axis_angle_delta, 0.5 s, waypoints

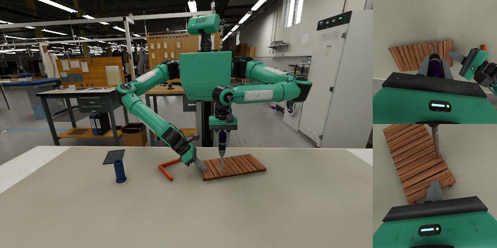R 591 38 37, -7 67 -74, 99 10 0, 0. L 603 120 170, 0 1 -100, 10 -99 -1, 29. Base. Camera 1316 118 515, -92 -20 -33, -19 98 -4

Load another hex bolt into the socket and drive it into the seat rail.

right position: -0.1 0.0 -0.5; rotation: -0.92 0.06 0.38 0.4; gripper: 0.3
left position: 0.1 0.0 -0.2; rotation: -0.59 0.80 0.14 0.1; gripper: 0.0
base: 0.0 0.0 0.0
